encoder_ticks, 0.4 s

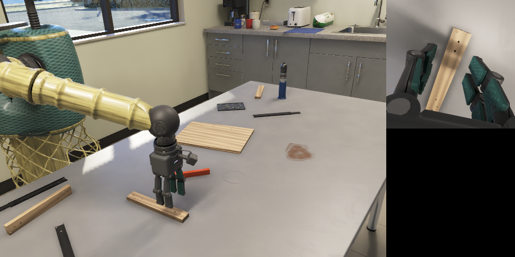R joints 116 53 43 70 115 72 24, 841 -602 831, 0 0 -100, -30 -95 0, 52. Torso joints 528. Base. Camera 1097 -1289 1374, -23 88 -42, 97 22 -6
3369,2654,2532,2847,3352,2871,2321,52,528,0,0,2048

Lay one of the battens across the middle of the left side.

3352,2651,2530,2837,3354,2854,2342,52,528,0,0,2048
